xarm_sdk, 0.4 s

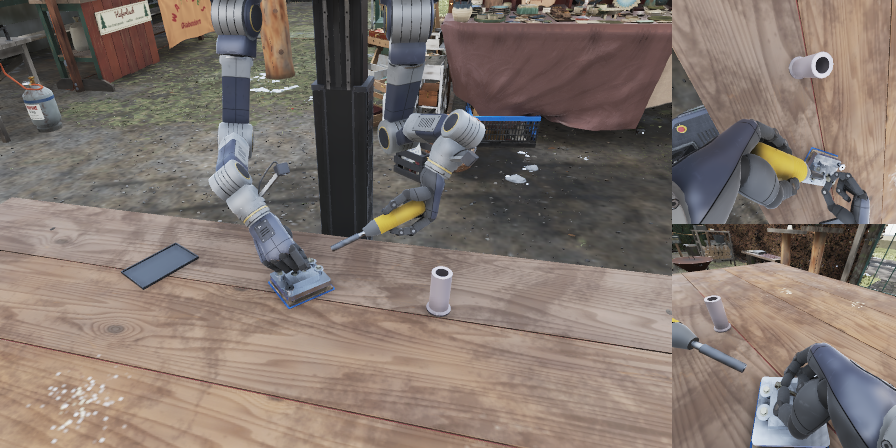R 472 67 57, -28 47 -84, 86 50 0, 0, tips 19 40 105, 20 54 107, 7 45 63, -10 43 56, -22 42 51. L 374 230 130, 46 -84 -30, -8 -37 92, 28, tips 16 -24 124, 23 -67 125, 6 -67 125, -11 -43 56, -22 -42 51. Base. Camera 1216 359 662, -81 -24 -54, -26 96 -4
right.set_servo_cartesian([471.5, 67.0, 56.5, -180.0, -33.0, 120.3])
right.set_gripper_position(0)
right.move_thumb(18.6, 39.8, 105.2)
right.move_index(19.6, 54.4, 107.1)
right.move_middle(6.6, 45.3, 62.6)
right.move_ring(-10.1, 42.9, 56.3)
right.move_little(-21.9, 42.0, 50.9)
left.set_servo_cartesian([374.1, 230.1, 130.5, 107.8, -13.8, 24.6])
left.set_gripper_position(244)
left.move_thumb(15.8, -24.5, 124.2)
left.move_index(23.4, -67.3, 124.8)
left.move_middle(6.3, -66.8, 125.0)
left.move_ring(-10.6, -42.6, 55.9)
left.move_little(-21.7, -41.6, 50.6)
base.move(0.0, 0.0, 0.0)

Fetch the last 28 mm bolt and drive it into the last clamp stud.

right.set_servo_cartesian([470.8, 65.1, 47.9, -180.0, -33.0, 120.1])
right.move_thumb(19.3, 44.7, 102.3)
right.move_index(19.9, 49.9, 105.0)
right.move_middle(6.6, 45.4, 62.6)
right.move_ring(-10.2, 43.1, 56.1)
right.move_little(-21.6, 42.0, 50.8)
left.set_servo_cartesian([376.0, 225.8, 123.9, 107.9, -13.8, 24.5])
left.set_gripper_position(109)
left.move_thumb(19.0, -54.5, 114.1)
left.move_index(21.4, -51.4, 119.8)
left.move_middle(6.0, -53.6, 119.9)
left.move_ring(-10.7, -42.8, 55.6)
left.move_little(-20.9, -40.7, 51.3)
